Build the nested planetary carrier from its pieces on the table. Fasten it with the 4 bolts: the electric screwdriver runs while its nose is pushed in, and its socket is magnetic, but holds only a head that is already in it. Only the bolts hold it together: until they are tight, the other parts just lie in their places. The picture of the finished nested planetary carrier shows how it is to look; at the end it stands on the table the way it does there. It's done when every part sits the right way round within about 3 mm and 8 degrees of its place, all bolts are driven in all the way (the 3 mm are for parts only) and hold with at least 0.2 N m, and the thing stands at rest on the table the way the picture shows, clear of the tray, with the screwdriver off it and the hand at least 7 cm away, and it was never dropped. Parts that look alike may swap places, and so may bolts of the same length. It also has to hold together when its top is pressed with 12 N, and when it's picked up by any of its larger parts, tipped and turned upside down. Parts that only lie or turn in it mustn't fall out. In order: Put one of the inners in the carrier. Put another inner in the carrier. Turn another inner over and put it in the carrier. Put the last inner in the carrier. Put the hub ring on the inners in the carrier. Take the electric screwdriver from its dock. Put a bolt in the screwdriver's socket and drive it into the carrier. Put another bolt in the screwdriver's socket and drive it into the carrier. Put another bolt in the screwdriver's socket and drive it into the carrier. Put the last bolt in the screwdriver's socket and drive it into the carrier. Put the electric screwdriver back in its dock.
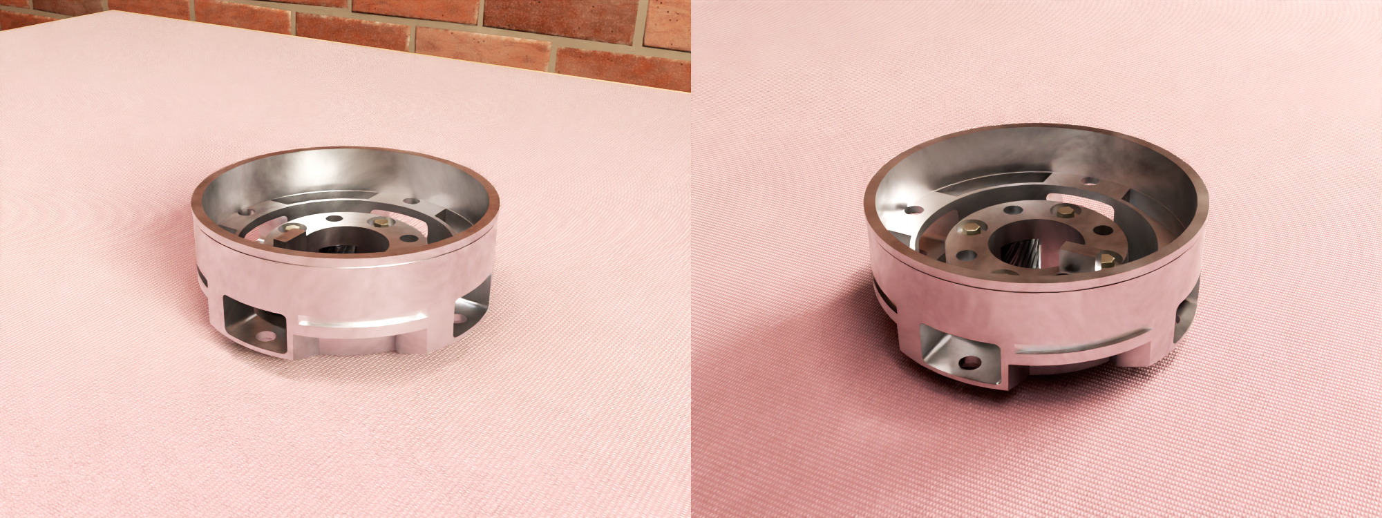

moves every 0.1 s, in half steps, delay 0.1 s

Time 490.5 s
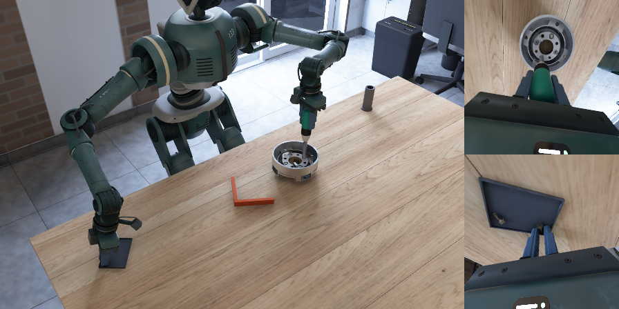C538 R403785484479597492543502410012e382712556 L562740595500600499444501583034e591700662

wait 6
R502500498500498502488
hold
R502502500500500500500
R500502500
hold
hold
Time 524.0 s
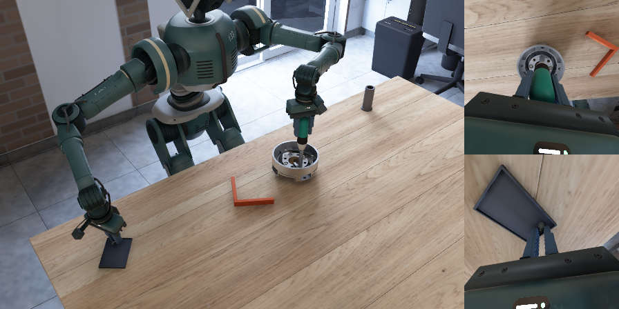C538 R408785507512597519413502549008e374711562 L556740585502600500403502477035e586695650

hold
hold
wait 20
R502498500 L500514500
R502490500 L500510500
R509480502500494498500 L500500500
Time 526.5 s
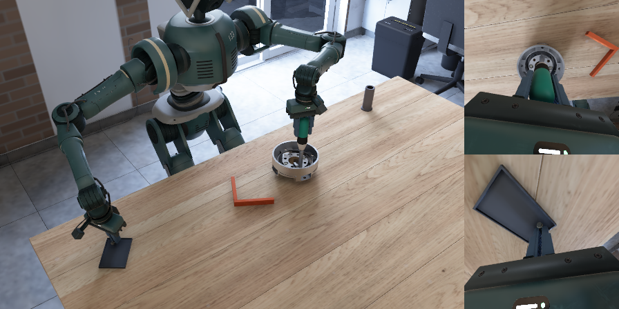C538 R408785507513597519413502549004e374710562 L556740585502600500403502477035e586695650

R517470511499488496500 L500486500
R529464520496480493500e488480509 L498470502498500502500
R544462529495472489500 L497452503499500504500
R557462542494462483500 L489442505498500509500
R569460550491452479500 L487446507497500515500
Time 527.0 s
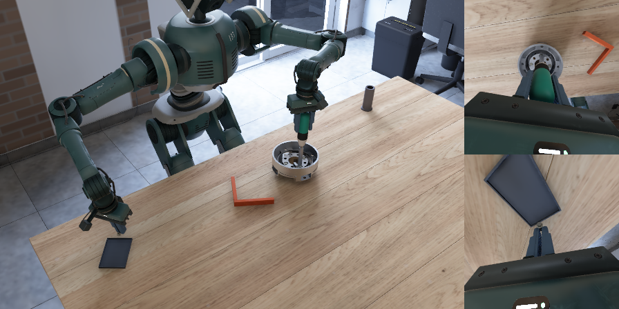C538 R416776512515597518406509533004e371708565 L555733585500600499403500477035e586692650

R576464556489448480500 L486454511493500522500
R581468559489446478500 L480464513492500527500
R584476563487446478500 L476472512493500530500
R586484563486446476500 L474474510493500532500
R586490561484446477500 L474478514491500533500
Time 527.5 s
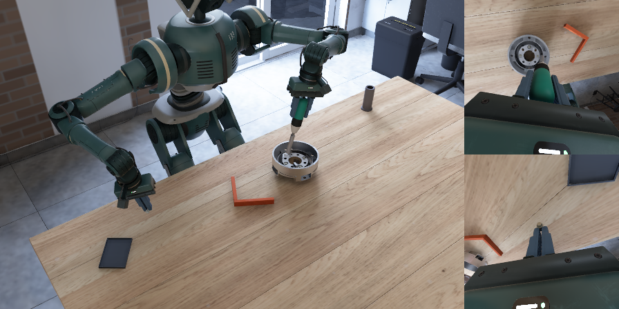C538 R436768527525595517405528484004e369714569 L550723588477597493406476477035e589693657

R586494561484446477500 L476478512493500530500
R586494563483446479500 L479480509494500526500
R586494561481448480500 L483484508494500520500
R583496559481450478500 L488490509495500513500
R579498558481452478500e525532482 L493492504498500509500
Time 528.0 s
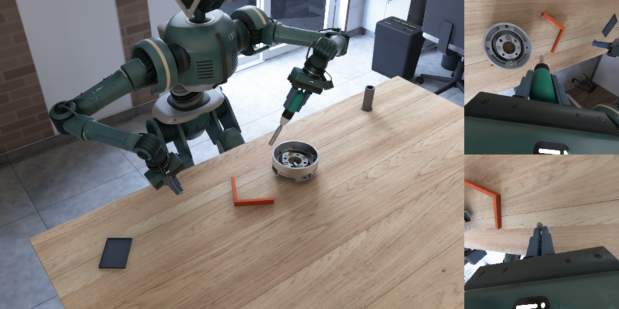C538 R459766543534592517432537437004e373708563 L545719590455589487414454480035e591698662

R581498559479452478500 L494496499
R586496563477450479500 L498498498500500502500
R588494562475450479500
R588496562475450481500
R586496563475450481500
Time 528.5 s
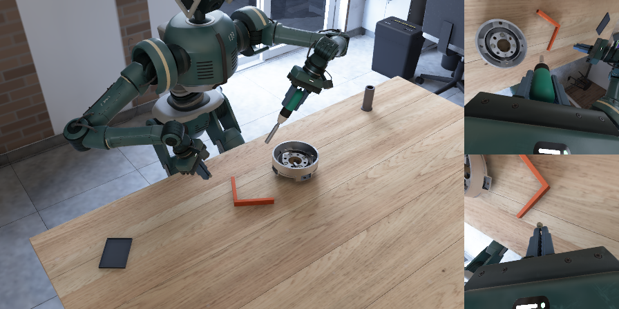C538 R481765559544588516475530408004e386730560 L544718591453587487415451480035e591698662

R586496563473450480500
R583496559473456481500
R582498555476460483500
R579498548480468486500
R572498539487476489500
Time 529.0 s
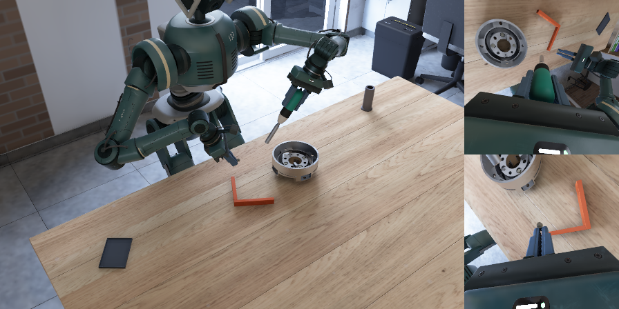C538 R504764575551584516518507402004e408745558 L544718591453587487415451480035e591698662

R560498527492486494500
R547498518495494497500
R531498509
R520498506
hold
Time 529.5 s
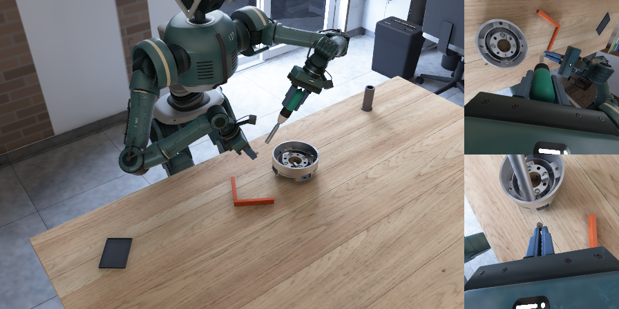C538 R517763580553583516527501404004e421749558 L544718591453587487415451480035e591698662

hold
R500500500
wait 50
L498502498
L491508498
L485518495
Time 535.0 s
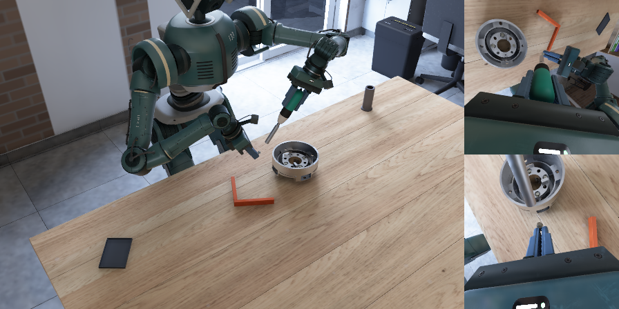C538 R518763580553583516527501404004e421749558 L544718590453587487415451480035e591699662

L478526493
L478530493
L482524494
L489514496
R500498500 L493506497
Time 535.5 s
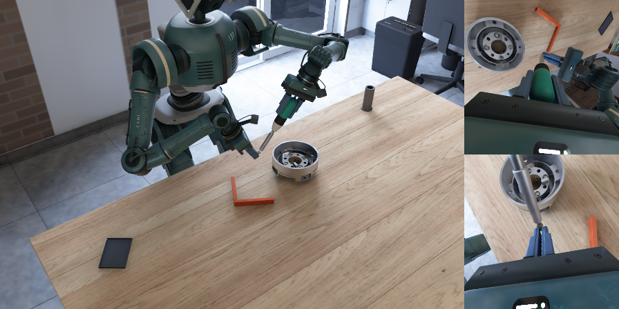C538 R518763580553583516527501404004e421749558 L539725589453587487415451480035e590702660

hold
hold
L500500500
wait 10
L498500502
L497502505498500500500
L499502504494510499500
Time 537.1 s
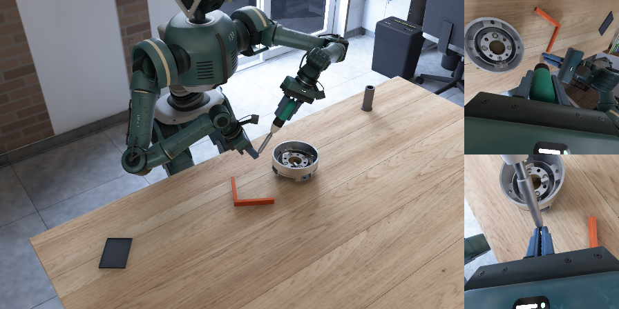C538 R518763580553583516527501404004e422749558 L538726589453587487415451480035e590702660

L500502500487524499500
L498500498474550494500
L496500499460574488500
R500498500 L498502498452588488500
L498502500450590489500
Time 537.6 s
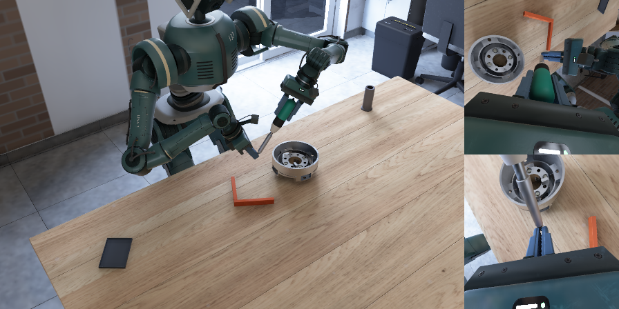C538 R518763580553583516527501404004e422749558 L539726589453587486412456518035e590704660

L498502502450588489500
L498500502455580490500
L500500502472552494500
L500500500489522498500
hold
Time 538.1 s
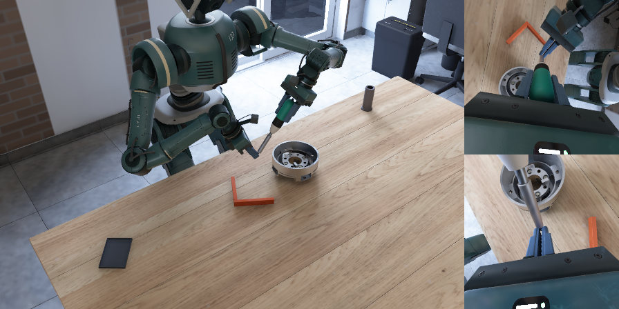C538 R518763580553583516527501404004e422749558 L540727587451586485447484583035e589708659

L498496500502502500500
hold
hold
hold
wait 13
R500502500500500500514
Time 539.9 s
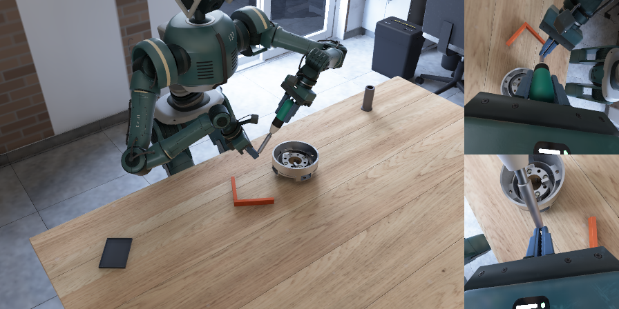C538 R518763580553583516527501404004e421749558 L540727587452586485448485584035e589708659

hold
L500498500
hold
hold
hold
hold
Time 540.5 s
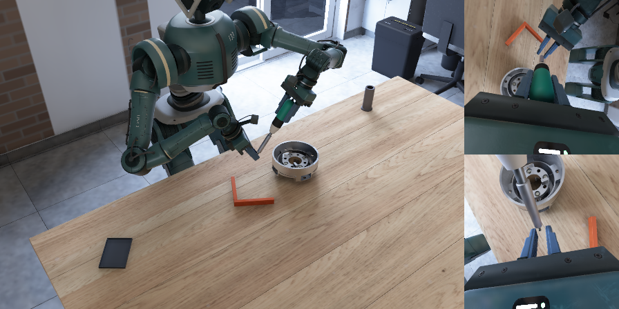C538 R518764580553583516527501404018e421749558 L540727587452586486449484584035e589708658

L500496502
R500498500 L502494502
R498494498 L509488502
R491488498 L512484506500500498500
R485482497 L514482507503500493500
R478474495 L515484513505500487500
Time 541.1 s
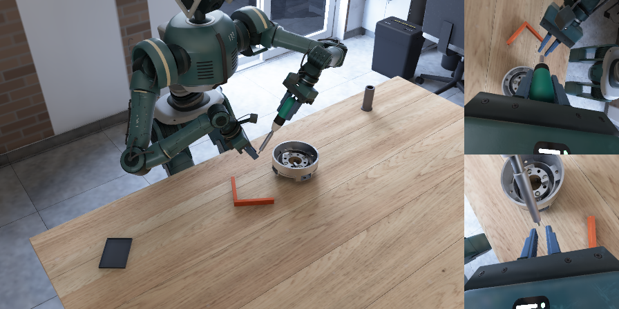C538 R516762580553583516527501404018e421748557 L541725588453587486449485584035e589707659

R465466490 L519486518506500480500
R451462484 L520490524506500474500
R436460480 L520494526507500470500
R427460476 L519498529509500465500e502458500
R422460473e412450501 L519500529509500465500e502448502
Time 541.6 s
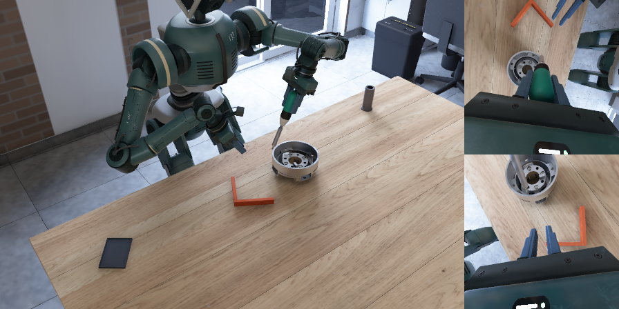C538 R504752576554583516527501404018e412742554 L546722593473596492446492584035e590700658

R426466474 L519502529507498470500e501448504
R435472478 L517512521509500475500e501456506
R451476482 L512518518506500480500e499466504
R467484489 L509528512503500487500
R482492494 L504532507502500491500
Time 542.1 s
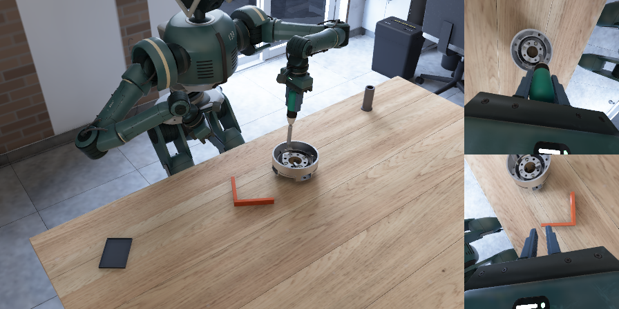C538 R487744570553583516527501404018e388727556 L550726600498600499444500583035e590689660

R493496497 L500532502
L498528500
R500500500 L500518500
L500510500
hold
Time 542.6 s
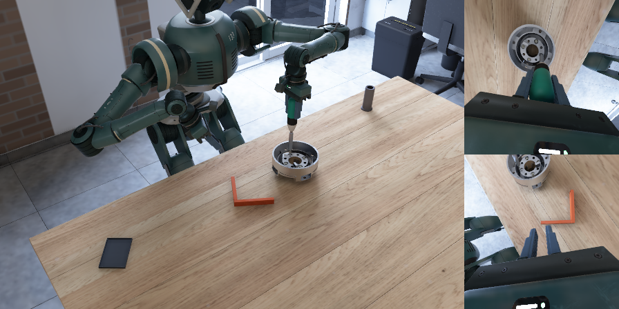C538 R486744570553583516527501404018e387725556 L550733600500600500445500583035e590691660

hold
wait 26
L502500500
L502504498
L503508495
L502508498
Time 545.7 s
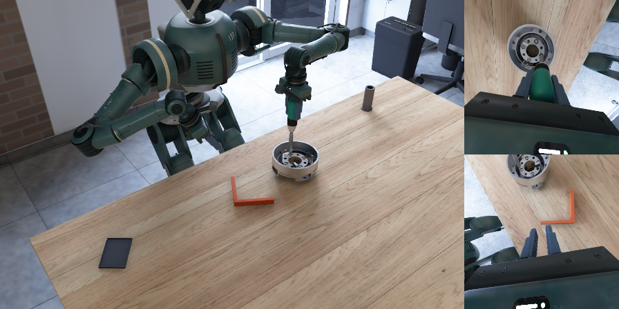C538 R486744570553583516527501404018e387726556 L551734600500600500444500583035e590692660

L500506500
L500506500
L500506500
hold
hold
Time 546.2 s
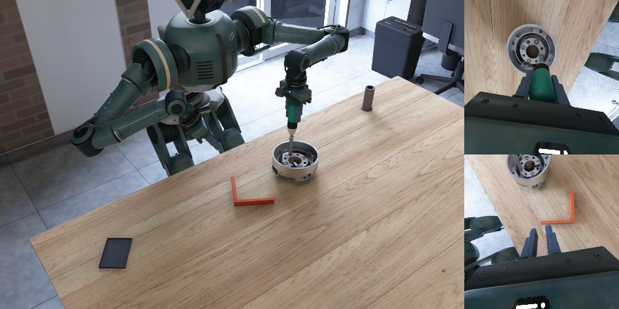C538 R486744570553583516527501404018e387726556 L551736599500600500444500583035e590693660

hold
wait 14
L500502498
L500508500
L500512500
L500512500
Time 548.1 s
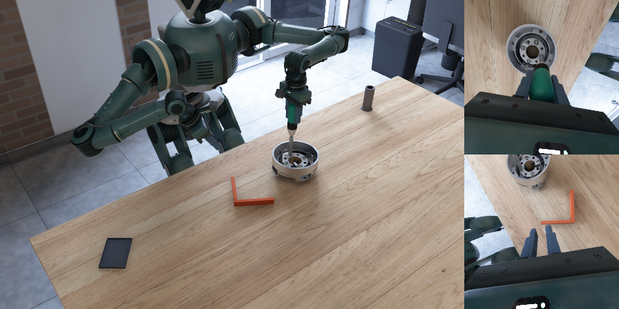C538 R486744570553583516527501404018e387726556 L551737599500600500445500583035e591694660

L500512500
L500514500
L500512500
hold
L502512500
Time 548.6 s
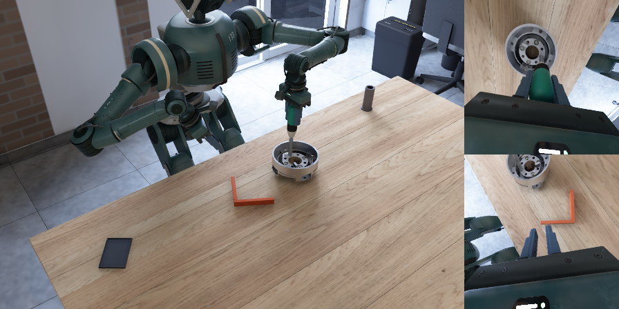C538 R486744570553583516527501404018e387726556 L551739599500600500444500583035e590695660

hold
L502514500
hold
hold
hold
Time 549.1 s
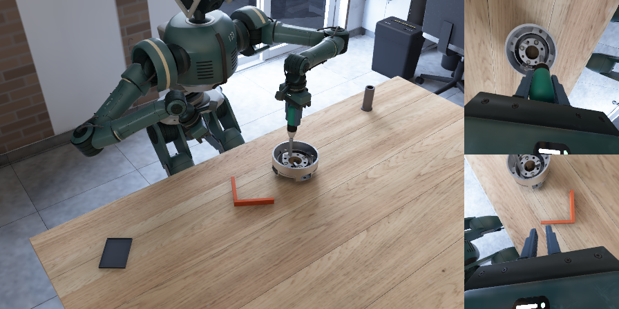C538 R486744570553583516527501404018e387726556 L551739599500600500444500583035e591695660

hold
L500514500
hold
hold
hold
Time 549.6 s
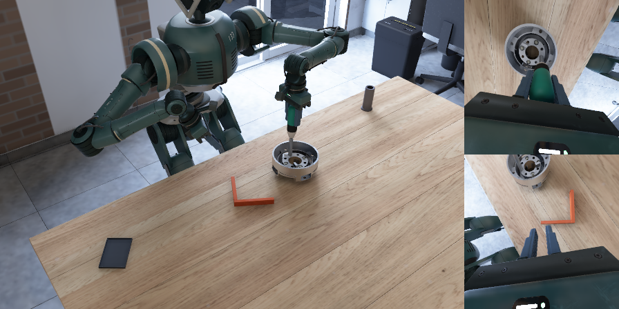C538 R486744570553583516527501404018e387726556 L551739599500600500444500583035e591695660

hold
L502514500
hold
hold
hold
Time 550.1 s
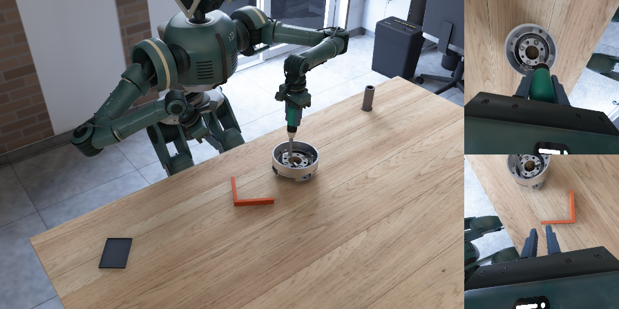C538 R486744570553583516527501404018e387726556 L551740599500600500444500583035e591695660

hold
L500514500
hold
hold
hold
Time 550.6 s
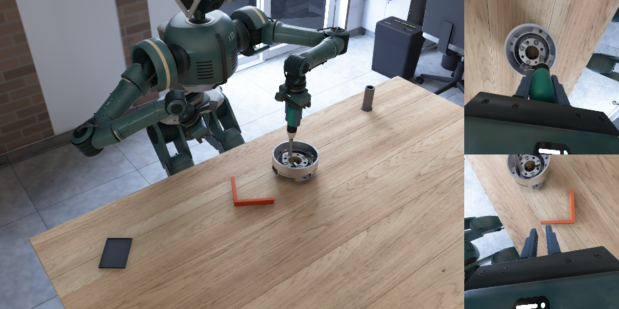C538 R486744570553583516527501404018e387726556 L551740599500600500444500583035e591695660

hold
L502514500
hold
hold
hold
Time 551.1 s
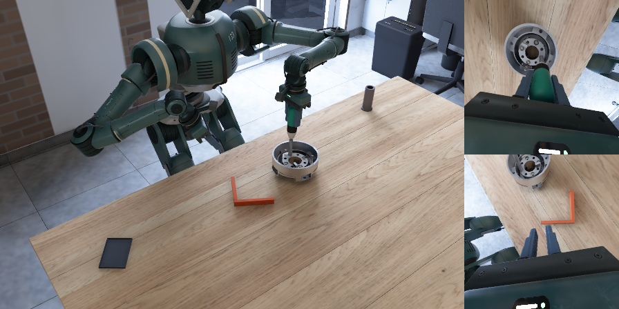C538 R486744570553583516527501404018e387726556 L551740599500600500444500583035e591695660

hold
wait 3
Le495554497
hold
hold
hold
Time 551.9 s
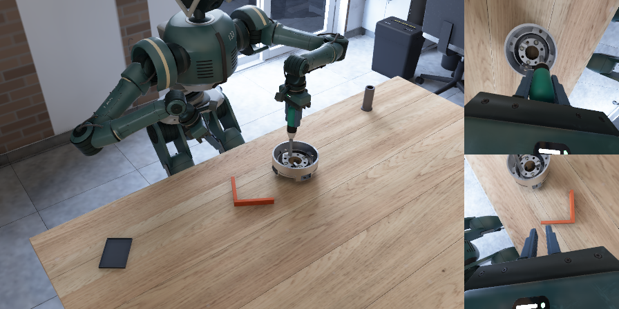C538 R486743570554583516527501404018e387725557 L551740599500600500445500583035e590701659

hold
hold
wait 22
L500512498
L500510498
L500500500e502490502
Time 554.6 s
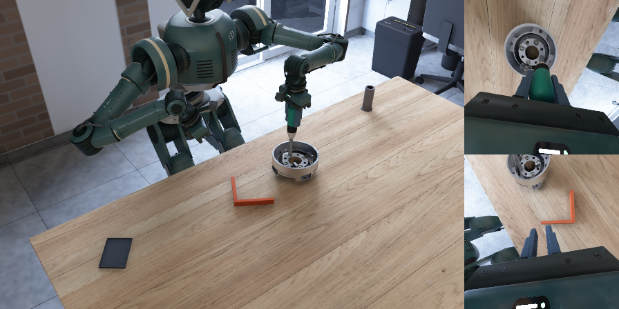C538 R486744570553583516527501404018e387725557 L551740599500600500444500583035e590701659

Re502504500 L500486500e503472503
L505468503
L509452510e505456513
Re500500500 L522446524e511448530
L534452533
